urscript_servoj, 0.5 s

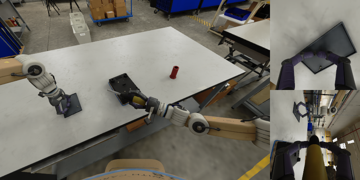R joints 46 33 -92 101 20 6 48, 404 35 157, 40 92 3, -1 -3 100, 23, tips 0 -22 130, 0 18 131. L joints 88 44 -110 76 -67 2 -60, 428 394 5, 0 0 -100, 100 -5 0, 8, tips 0 13 130, 0 -12 131. Torso joints 463. Base. Head 0 50. Camera 102 1 567, 64 0 -77, 0 -100 0
servoj([0.8078, 0.5812, -1.6073, 1.7669, 0.3508, 0.1078, 0.8393]) # right
rq_move(209) # right
set_thumb([0.000, -0.022, 0.130]) # right
set_index([0.000, 0.018, 0.131]) # right
servoj([1.5276, 0.7645, -1.9215, 1.3270, -1.1656, 0.0386, -1.0429]) # left
rq_move(238) # left
set_thumb([0.000, 0.013, 0.130]) # left
set_index([0.000, -0.012, 0.131]) # left
set_torso([0.463])
set_base([0.000, 0.000, 0.0000])
set_head([0.0012, 0.8735])

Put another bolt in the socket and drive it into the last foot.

servoj([0.8091, 0.5815, -1.6072, 1.7681, 0.3497, 0.1061, 0.8400]) # right
rq_move(239) # right
set_thumb([0.000, -0.002, 0.117]) # right
set_index([0.000, -0.010, 0.112]) # right
servoj([1.5123, 0.7585, -1.9241, 1.3130, -1.1511, 0.0365, -1.0488]) # left
rq_move(237) # left
set_base([0.000, 0.000, -0.0004])
